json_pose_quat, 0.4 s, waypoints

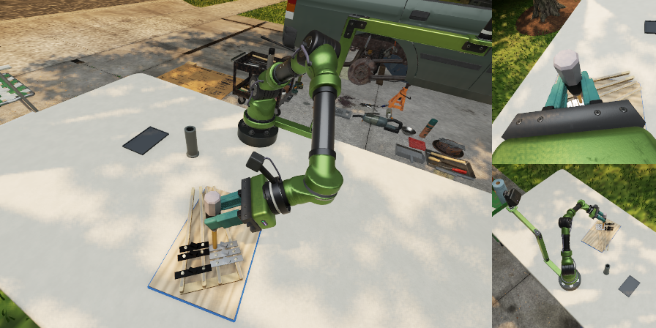R 514 128 171, 41 -76 -51, -88 -47 0, 29. Camera 721 275 562, -66 -29 -69, -47 88 8
{"arm": {"position": [0.514, 0.128, 0.171], "rotation": [0.255, 0.745, -0.445, 0.426], "gripper": 0.029}}

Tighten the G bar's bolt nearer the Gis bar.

{"arm": {"position": [0.514, 0.128, 0.165], "rotation": [0.254, 0.745, -0.446, 0.427], "gripper": 0.000}}
